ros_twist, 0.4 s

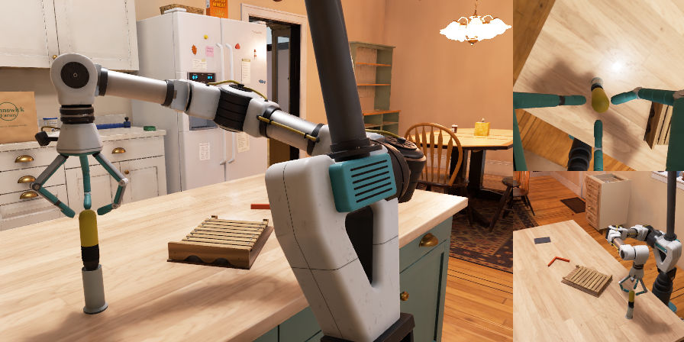R 531 218 187, 2 0 -100, 9 -100 1, 47, tips 0 -30 167, 26 15 167, -26 15 168. Base. Camera -253 513 446, 70 -69 -20, -70 -71 -1

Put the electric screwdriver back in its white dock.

twist: {linear: {x: 0.001, y: 0.002, z: 0.097}, angular: {x: 0.00, y: 0.00, z: 0.00}}
gripper: {position: 0.047}
thumb: {thumb_x: 0.000, thumb_y: 0.000, thumb_z: 0.000}
index: {index_x: 0.000, index_y: 0.000, index_z: 0.000}
middle: {middle_x: 0.000, middle_y: 0.000, middle_z: 0.000}
cmd_vel: {linear: {x: 0.000, y: 0.000}, angular: {z: 0.000}}
